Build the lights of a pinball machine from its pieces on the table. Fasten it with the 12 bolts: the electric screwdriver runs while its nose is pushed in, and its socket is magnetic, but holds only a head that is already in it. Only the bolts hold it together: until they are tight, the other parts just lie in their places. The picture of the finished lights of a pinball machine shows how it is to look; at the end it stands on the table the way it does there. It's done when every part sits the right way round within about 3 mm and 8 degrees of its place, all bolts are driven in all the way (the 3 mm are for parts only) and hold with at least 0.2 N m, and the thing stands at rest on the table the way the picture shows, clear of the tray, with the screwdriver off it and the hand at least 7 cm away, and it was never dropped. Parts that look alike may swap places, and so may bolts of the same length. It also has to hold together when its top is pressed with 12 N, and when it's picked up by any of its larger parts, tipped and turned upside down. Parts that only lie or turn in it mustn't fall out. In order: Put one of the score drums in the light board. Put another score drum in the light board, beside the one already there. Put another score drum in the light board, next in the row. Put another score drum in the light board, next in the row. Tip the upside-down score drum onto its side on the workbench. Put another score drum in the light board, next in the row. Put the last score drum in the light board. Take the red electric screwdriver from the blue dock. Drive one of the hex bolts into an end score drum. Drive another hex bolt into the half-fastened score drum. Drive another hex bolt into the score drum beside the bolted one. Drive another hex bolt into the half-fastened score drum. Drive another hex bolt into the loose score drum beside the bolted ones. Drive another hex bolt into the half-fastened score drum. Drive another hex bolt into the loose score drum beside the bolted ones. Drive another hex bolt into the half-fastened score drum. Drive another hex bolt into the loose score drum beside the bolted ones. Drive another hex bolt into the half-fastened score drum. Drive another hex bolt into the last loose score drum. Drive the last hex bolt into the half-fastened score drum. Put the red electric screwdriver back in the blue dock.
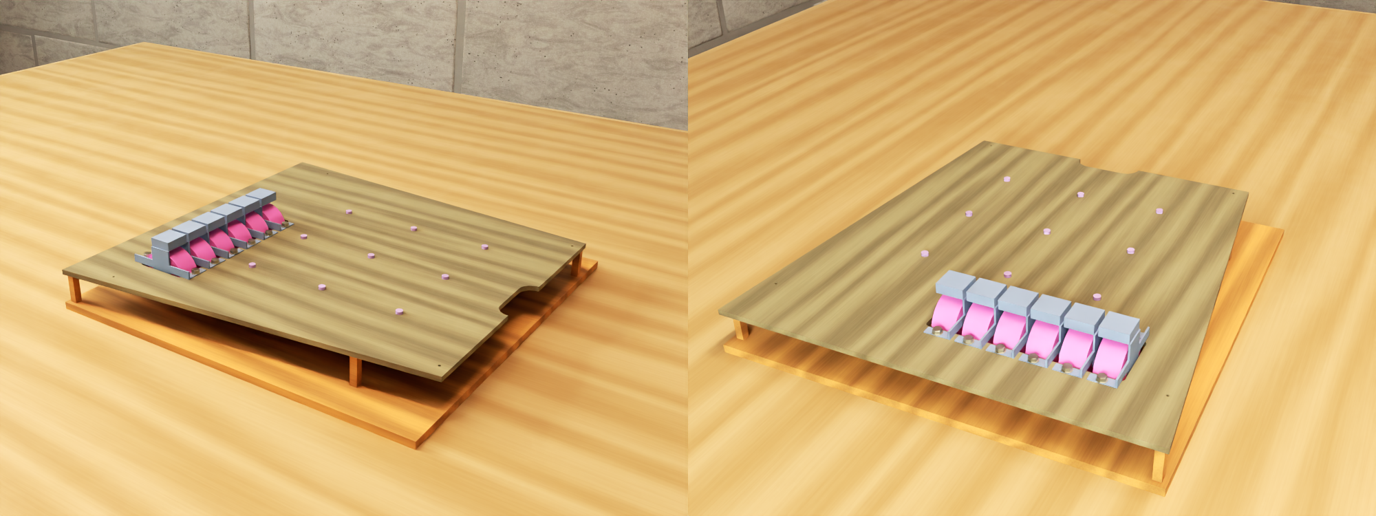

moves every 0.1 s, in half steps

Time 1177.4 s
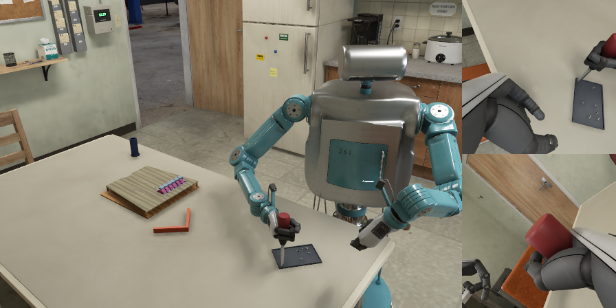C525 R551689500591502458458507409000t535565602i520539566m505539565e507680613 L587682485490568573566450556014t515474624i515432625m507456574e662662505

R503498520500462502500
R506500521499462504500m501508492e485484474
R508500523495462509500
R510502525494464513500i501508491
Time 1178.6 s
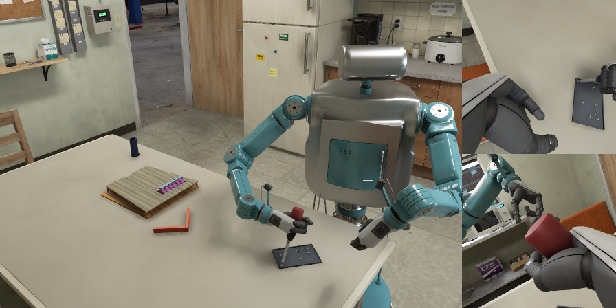C525 R560698521591538516523484404000t534565602i520539566m506539565e502675606 L587682485490568573566450556014t515474624i515432625m507456574e662662505

R515532530478484528500
R513532528478484528500
R509534529478484528500
R507536527478484528500
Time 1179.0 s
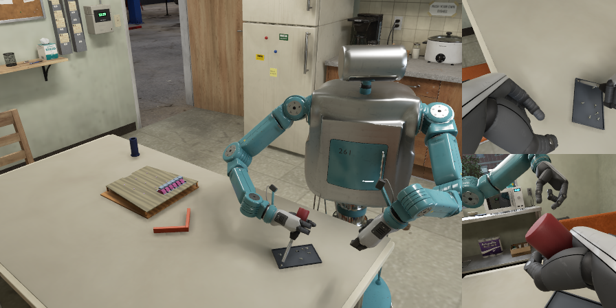C525 R563706527580558518538476411000t534565602i520539566m506539565e501674608 L587682485490568573566450556014t515474624i515432625m507456574e662662505

R504536526478484528500
R500536524478484528500
R498536525478484528500m500508492
R496538523478484528500
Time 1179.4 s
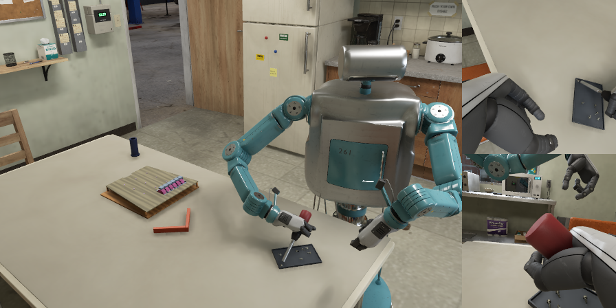C525 R563715533564575516553472420000t534565602i520539566m506539565e500673610 L587682485490568573566450556014t515474624i515432625m507456574e662662505

R495536519480486526500
R496528511485488519500t500502499
R497520505492492512500
R496510501
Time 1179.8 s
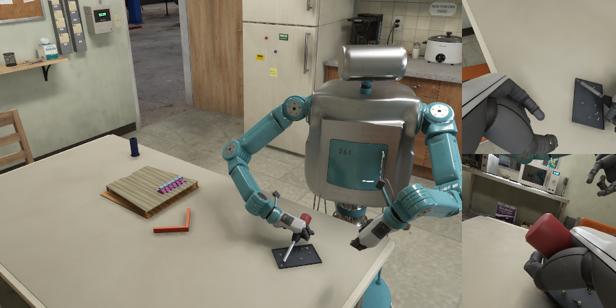C525 R561722535552585512564471429000t535565602i520539566m506539565e500673611 L587682485490568573566450556014t515474624i515432625m507456574e662662505

R498504498
R498500498500500502500
hold
hold
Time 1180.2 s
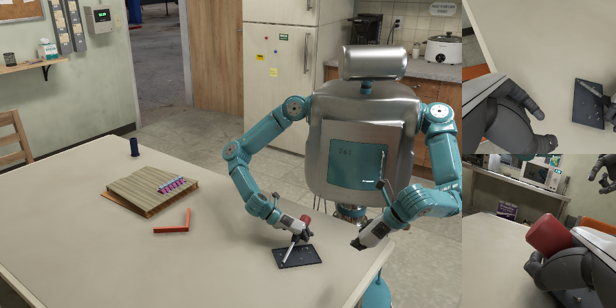C525 R561723535551585513564472429000t535565602i520539566m506539565e500673611 L587682485490568573566450556014t515474624i515432625m507456574e662662505

hold
hold
R500498500
hold
Rt499502499
hold
hold
hold
hold
Rm499508492
hold
hold
hold
hold
Rm501508492
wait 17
Rt499501499
hold
hold
hold
hold
hold
hold
Rt499502499
Rm500507491
hold
hold
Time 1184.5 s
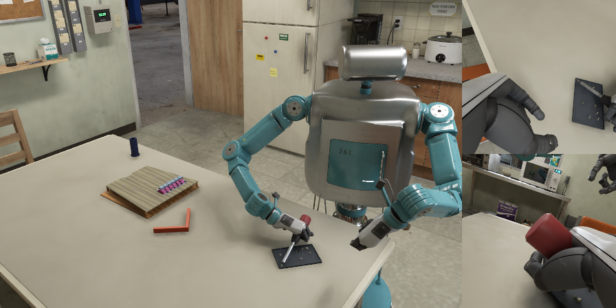C525 R561723535551585513564472429000t534565602i520539566m505538565e500673611 L587682485490568573566450556014t515474624i515432625m507456574e662662505

hold
Rm500508492
hold
hold
hold
hold
Rt500502499
hold
hold
hold
hold
hold
Rm500508493
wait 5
R500502498498502500500
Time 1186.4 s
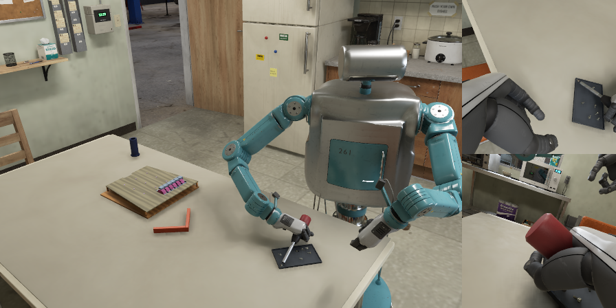C525 R561723535551585513564472429000t535565602i520539566m505539565e500673611 L587682485490568573566450556014t515474624i515432625m507456574e662662505

R500506498t499502499
R500506498
R500504498500502500500
R500502498
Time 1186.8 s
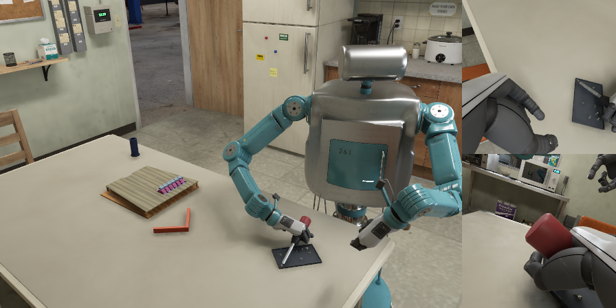C525 R561724535551585511563472428000t535565602i520539566m505539565e501674611 L587682485490568573566450556014t515474624i515432625m507456574e662662505

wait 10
Rt499502498
hold
hold
hold
hold
hold
hold
hold
Rt499501500
hold
Rm501508492
hold
hold
R498500498t500502499
R495500497m500508492
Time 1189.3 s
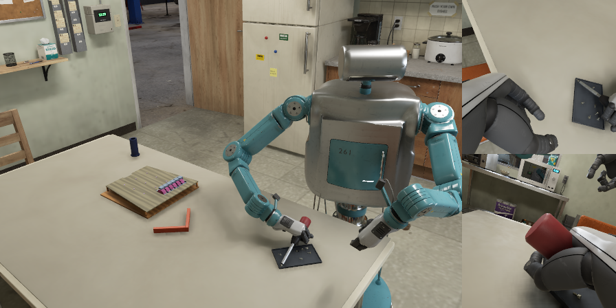C525 R561724534551586511563472428000t535565602i520539566m506539565e501674611 L587682485490568573566450556014t515474624i515432625m507456574e662662505

R495498495
R497498494
hold
R497500496
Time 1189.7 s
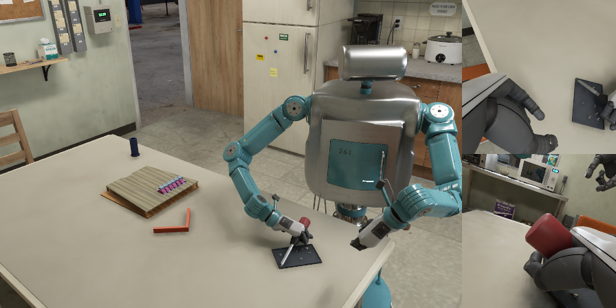C525 R560724533551585511563472428000t535565602i520539566m506539565e501674611 L587682485490568573566450556014t515474624i515432625m507456574e662662505

R497498496
hold
hold
R498496500t499502498
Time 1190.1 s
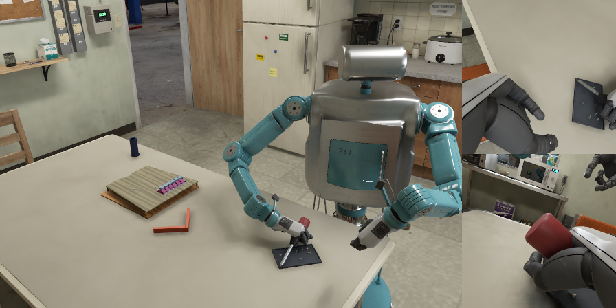C525 R560724533551585511563472428000t535565602i520539566m506539565e501674610 L587682485490568573566450556014t515474624i515432625m507456574e662662505

hold
R500496498
Re495494495
hold
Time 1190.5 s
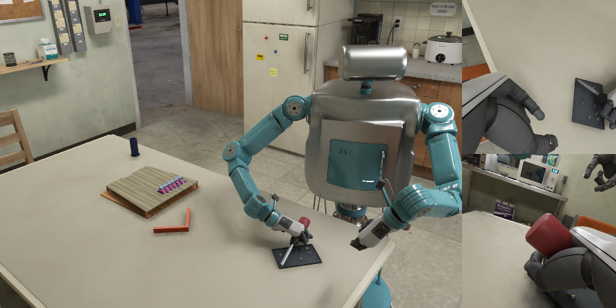C525 R560723533551585511563472428000t535566601i520539566m506539565e501674610 L587682485490568573566450556014t515474624i515432625m507456574e662662505

R498500500m499508492
R498502500
R500502498
Rt499501500
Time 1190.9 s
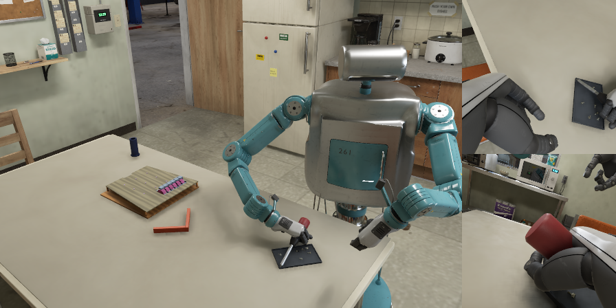C525 R560724533551585511563472428000t535566601i520539566m505539565e501673610 L587682486490568573566450556014t515474624i515432625m507456574e662662505

hold
hold
Rm501508492
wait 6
Rt500502499
hold
hold
hold
hold
Rt499502498
hold
hold
hold
Rm500508492
hold
hold
hold
hold
Rt499501500
hold
hold
hold
hold
Rm499508493
hold
hold
hold
Rm500508492
hold
Rt500502499
Rm501508492
hold
hold
Rt499502498
hold
R500494502
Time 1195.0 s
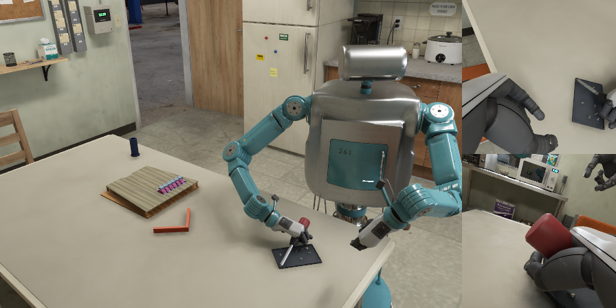C525 R560724533551586511563472428000t535566601i520539566m506539565e501673610 L587682485490568573566450556014t515474624i515432625m507456574e662662505

R505484507
R512472508504500497500
R518458501510504490500
R523446492517508481500
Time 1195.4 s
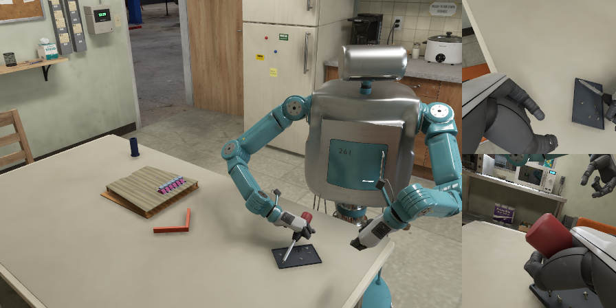C525 R563717533555582514560472425000t535566601i520539566m506539565e499672610 L587682485490568573566450556014t515474624i515432625m507456574e662662505

R524438486520510476500
R525438482522512476500
R525438480524512476500t499501500m500508492
R523440478524510474500
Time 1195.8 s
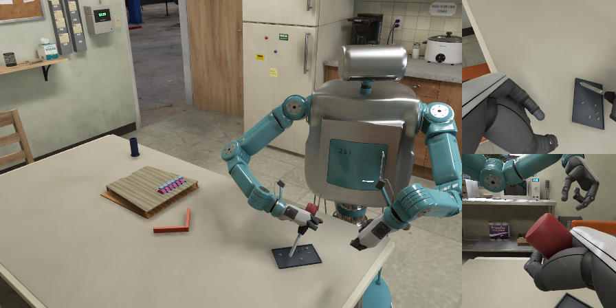C525 R569703530571567522549476416000t535565602i520539566m506539565e499672607 L587682485490568573566450556014t515474624i515432625m507456574e662662505

R520444476522510474500
R518444475522512476500
R516444475522512476500
R512446474522512476500e501496482
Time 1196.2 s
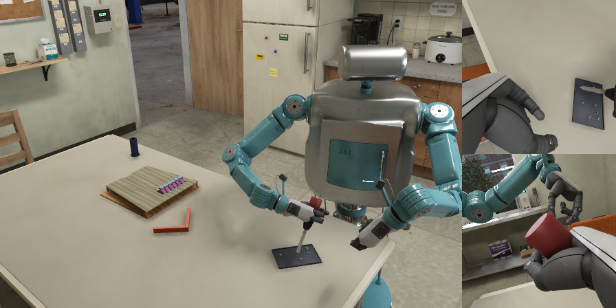C525 R573691524584548525537483409000t534565602i520539566m506539565e501673602 L587682485490568573566450556014t515474624i515432625m507456574e662662505

R509448472522512476500
R509450470522512474500
R507452472522512474500
R506454473522512476500
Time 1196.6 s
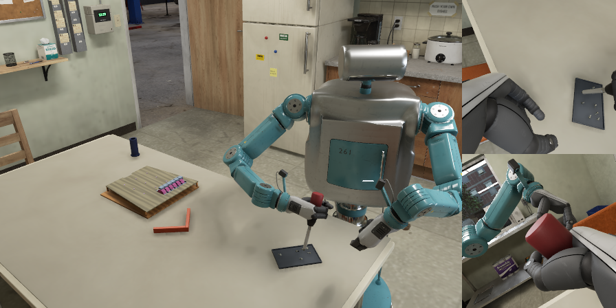C525 R575679518593526524527493404000t534565602i520539566m506539565e501673599 L587682485490568573566450556014t515474624i515432625m507456574e662662505

R506454473522512476500
R505458471522510476500
R503462469523510478500t500502499
R502470473517510481500
